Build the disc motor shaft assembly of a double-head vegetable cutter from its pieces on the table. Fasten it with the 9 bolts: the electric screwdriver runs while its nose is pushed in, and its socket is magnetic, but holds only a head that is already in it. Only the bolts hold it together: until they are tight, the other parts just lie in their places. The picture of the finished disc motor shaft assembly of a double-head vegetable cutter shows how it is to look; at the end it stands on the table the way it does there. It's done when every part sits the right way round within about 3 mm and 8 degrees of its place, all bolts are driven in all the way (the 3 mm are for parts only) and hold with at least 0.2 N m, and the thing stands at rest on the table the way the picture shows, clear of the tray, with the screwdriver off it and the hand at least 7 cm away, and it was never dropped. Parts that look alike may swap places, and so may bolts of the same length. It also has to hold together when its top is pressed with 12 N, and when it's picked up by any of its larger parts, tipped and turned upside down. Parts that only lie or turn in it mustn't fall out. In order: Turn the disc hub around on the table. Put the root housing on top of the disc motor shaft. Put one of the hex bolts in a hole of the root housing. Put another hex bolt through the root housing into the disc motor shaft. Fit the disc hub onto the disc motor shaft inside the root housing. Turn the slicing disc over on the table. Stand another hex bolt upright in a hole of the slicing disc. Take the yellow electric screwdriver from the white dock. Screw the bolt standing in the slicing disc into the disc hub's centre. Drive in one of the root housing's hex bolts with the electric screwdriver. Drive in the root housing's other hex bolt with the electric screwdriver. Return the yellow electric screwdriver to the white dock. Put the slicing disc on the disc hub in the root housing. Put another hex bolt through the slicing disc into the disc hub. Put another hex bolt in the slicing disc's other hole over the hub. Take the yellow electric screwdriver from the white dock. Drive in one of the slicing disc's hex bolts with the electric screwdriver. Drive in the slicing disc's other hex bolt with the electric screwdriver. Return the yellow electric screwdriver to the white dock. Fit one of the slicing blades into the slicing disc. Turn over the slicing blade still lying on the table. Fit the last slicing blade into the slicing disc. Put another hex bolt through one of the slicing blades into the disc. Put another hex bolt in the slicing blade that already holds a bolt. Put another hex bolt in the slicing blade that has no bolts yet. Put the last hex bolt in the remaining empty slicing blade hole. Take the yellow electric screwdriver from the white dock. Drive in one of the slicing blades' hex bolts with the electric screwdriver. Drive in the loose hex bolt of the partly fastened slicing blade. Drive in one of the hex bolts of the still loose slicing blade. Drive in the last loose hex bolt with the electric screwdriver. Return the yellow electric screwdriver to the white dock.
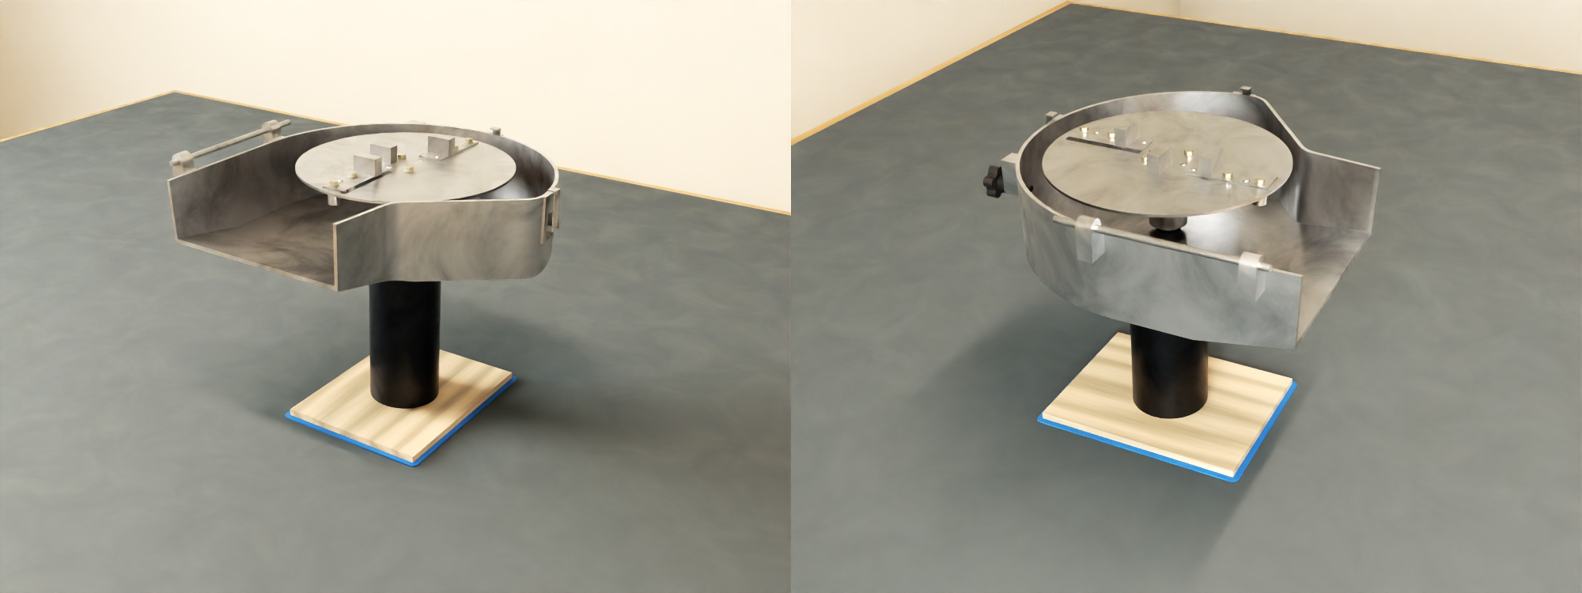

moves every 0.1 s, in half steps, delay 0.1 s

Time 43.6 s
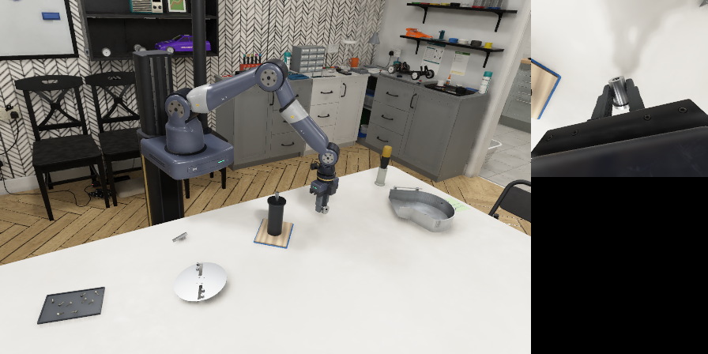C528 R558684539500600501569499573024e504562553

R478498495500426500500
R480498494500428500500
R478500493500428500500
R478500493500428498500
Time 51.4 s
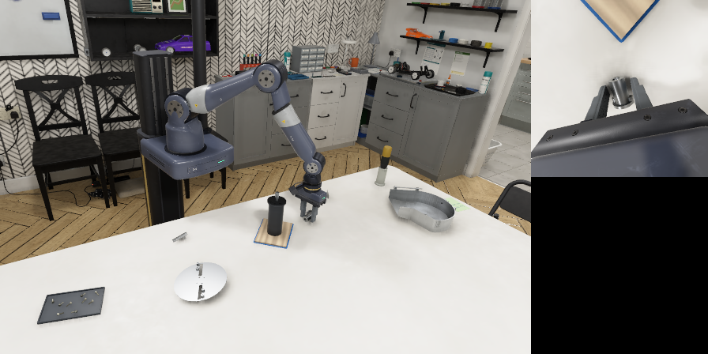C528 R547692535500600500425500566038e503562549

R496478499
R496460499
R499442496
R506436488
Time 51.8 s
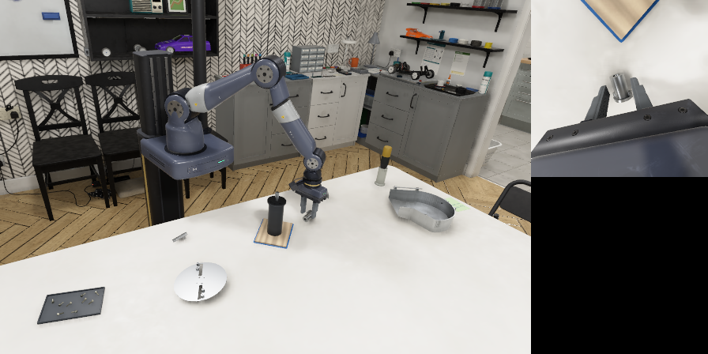C528 R547686535500600500425500566038e502559549

R513448475
R522462460
R532476442
R538482432
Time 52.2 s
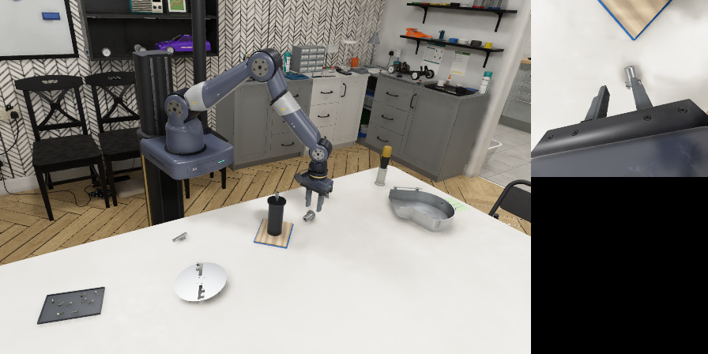C528 R551676528500600500425500566038e498553548

R533482439
R527476455
R515470474
R505468487
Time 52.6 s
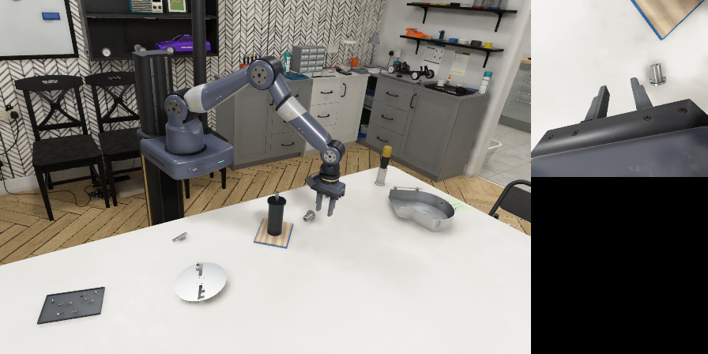C528 R558672516500600500425500566038e499558542

R501478494
hold
hold
hold
hold
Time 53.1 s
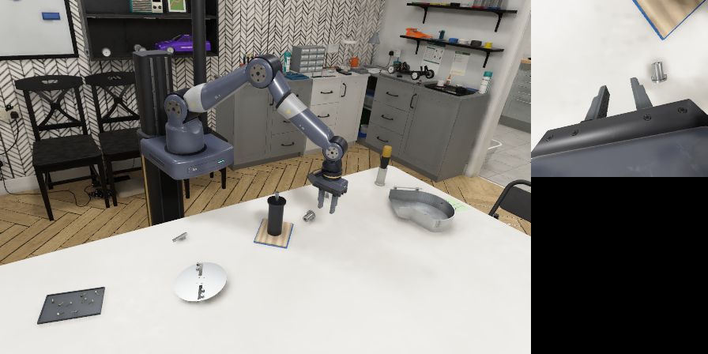C528 R559669515500600500425500566038e498557542

hold
B501504500
B502512500
B504521500
B506529500
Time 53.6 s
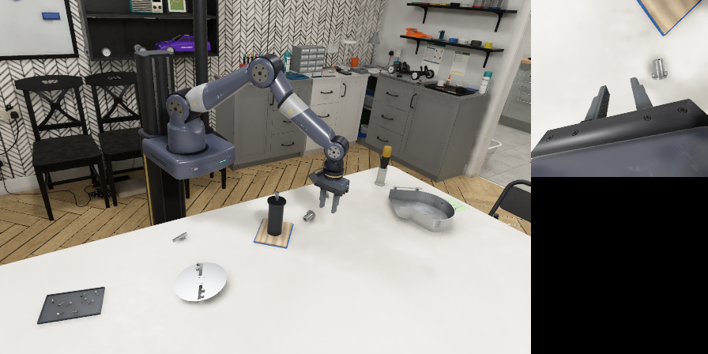C528 R561668517500600500425500566038e500557543

B508538500
B509546500
B510552500
B511556500
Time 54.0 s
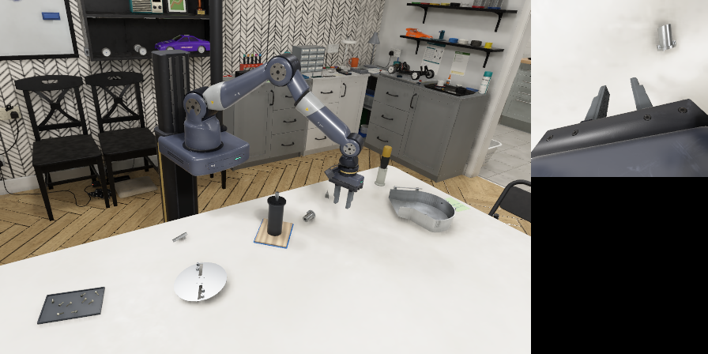C528 R577669526500600500425500566038e514557551

B511561500
B512565499
B513567499
B514568500
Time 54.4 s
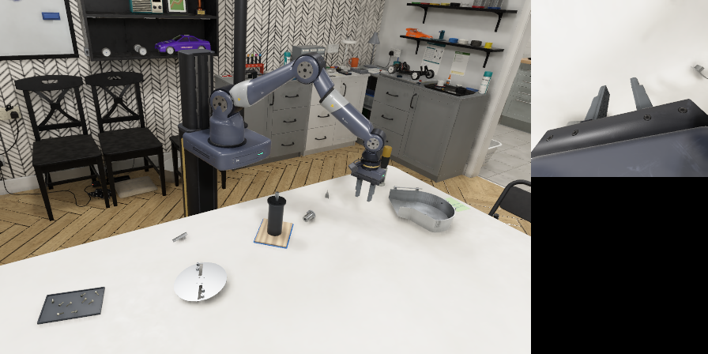C528 R600669540500600500425500567038e536557565

B513568500
B513567500
B512562500
B511559500
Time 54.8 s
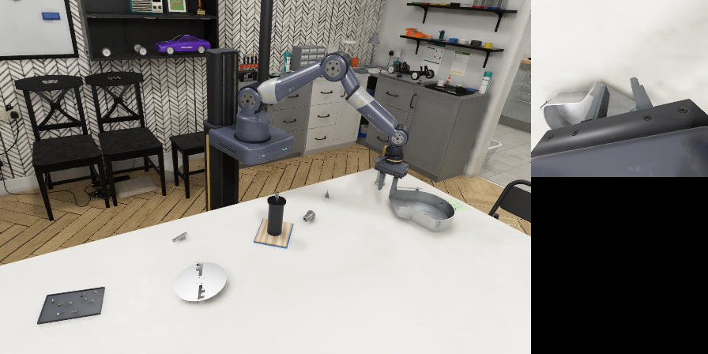C528 R626669556500600500425500567038e562557581

B510553500
B509548500
B508540500
B507533500
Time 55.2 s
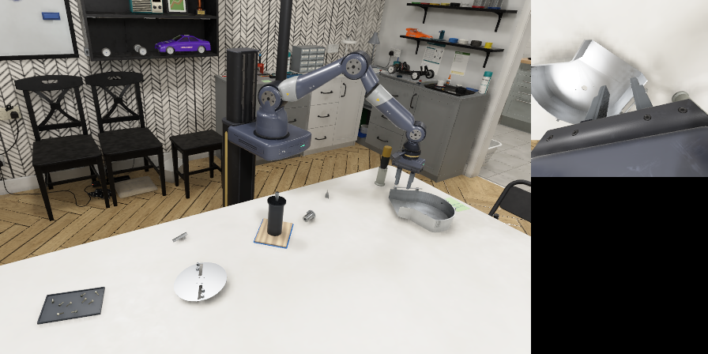C528 R646669568500600500425500567038e583557594

B505524500
B503515500
B501507500
hold
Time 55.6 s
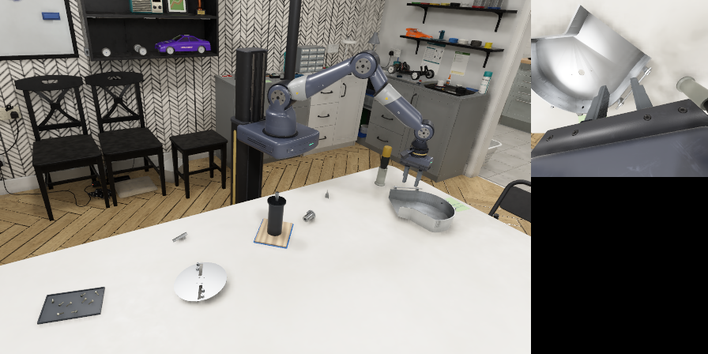C528 R654669573500600500425500567038e593557599

hold
hold
hold
hold
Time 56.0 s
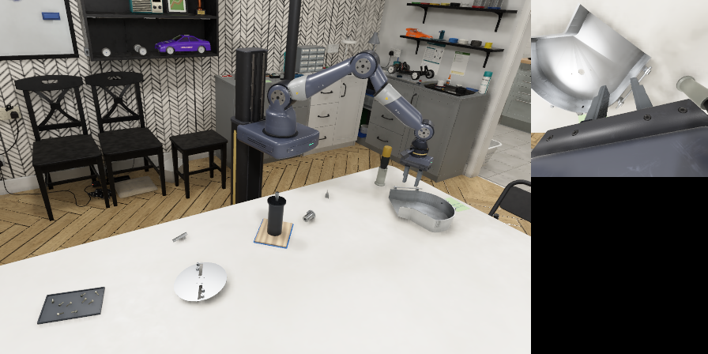C528 R654669573500600500425500567038e593557600

hold
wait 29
R498498498500502500486
R496496482500516500500
R494496462500534500500
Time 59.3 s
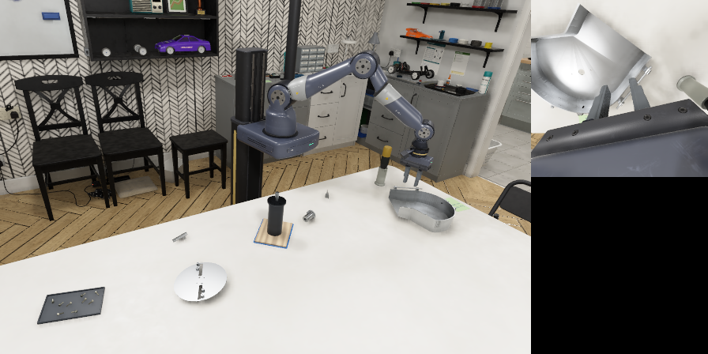C528 R654669572500600500427500568030e593557600

R492496448500552500500
R494496444500568500500
R496494446500576500500
R497494449500578500500
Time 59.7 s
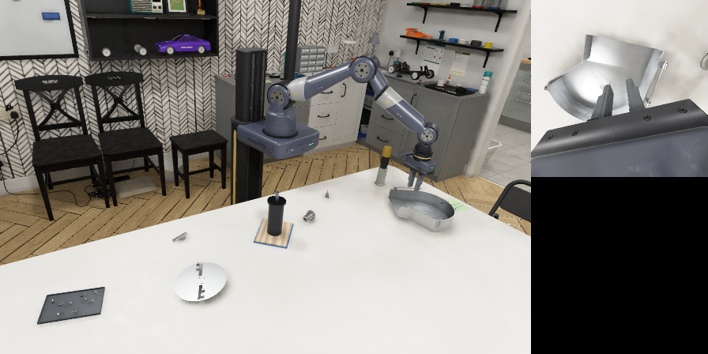C528 R653668561500600500463500593024e592560594

R498494453500578500500
R496496454500578500500
R496500454500578500500
R498504453500578500500
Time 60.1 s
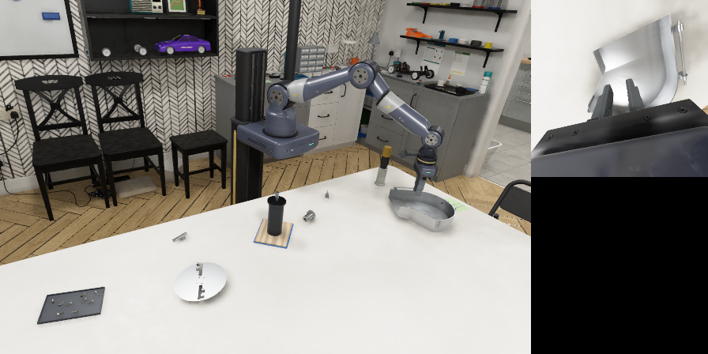C528 R653667551500600501521499598024e591564589

R496516456500578500500
R493530459500574500500
R494542473500560500500
R497546486500544500500
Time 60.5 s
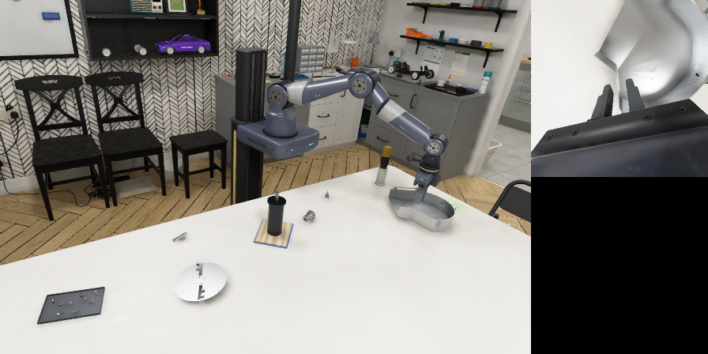C528 R652672541500600501570499571024e591572584

R497532497498524500500
hold
hold
hold
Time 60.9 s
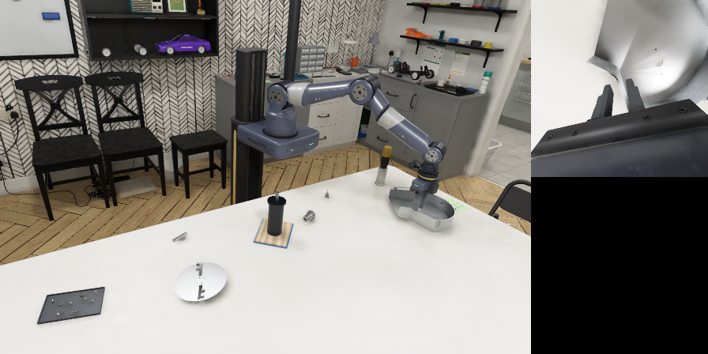C528 R652678540500600500580500560024e592577582

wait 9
R498500500
R500504500
R502510498502502498500
R500526500
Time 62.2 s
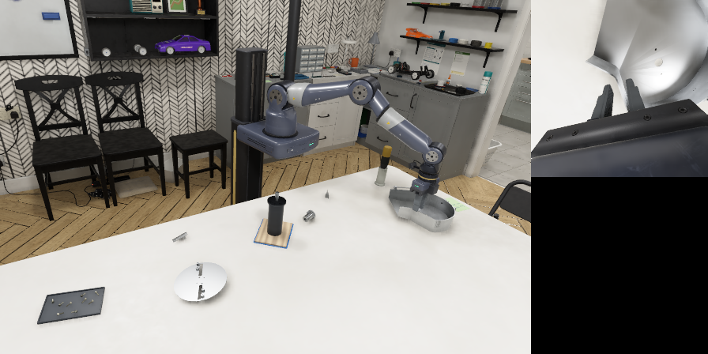C528 R652679540500600500580500560024e592578582

R498542500
R498544502
R498536500
R498522500
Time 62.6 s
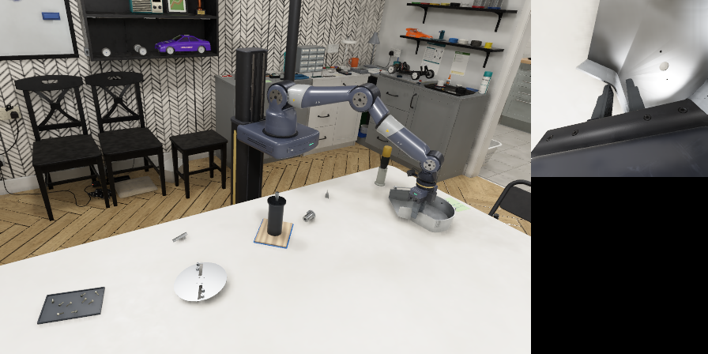C528 R653687540501600501581499559024e593584581

R498510500
hold
R498500500
R498500498500500500476
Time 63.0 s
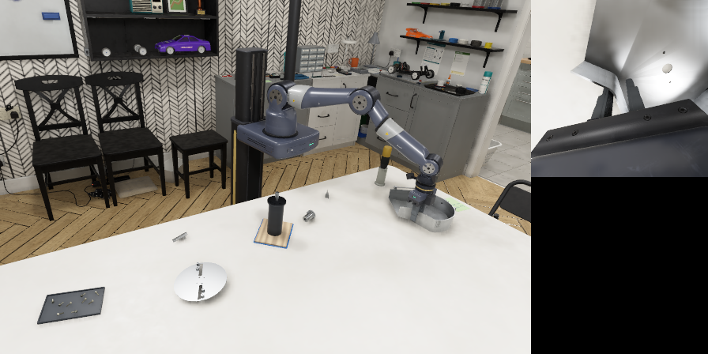C528 R653690540501600501581499559024e593586581

R498498498
hold
hold
hold
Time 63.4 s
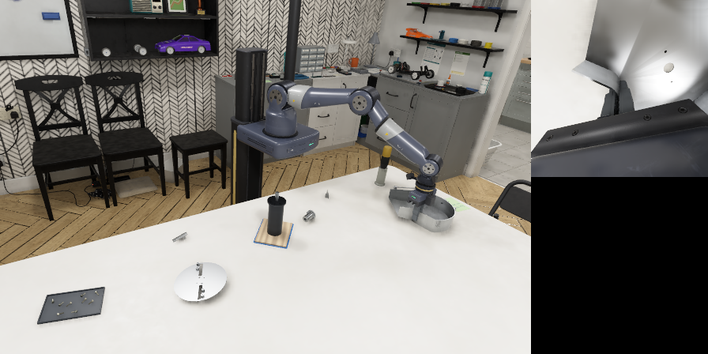C528 R652690540501600501581499559004e593587581

hold
R498500502498500502500
hold
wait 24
R498488502
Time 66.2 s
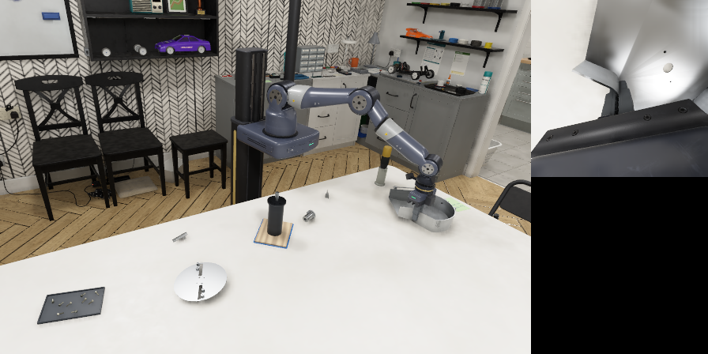C528 R652690540502600502580497560003e593586581

R498470502498502502500
R490446502498506500500
R477422499502512498500
R456418496503516497500
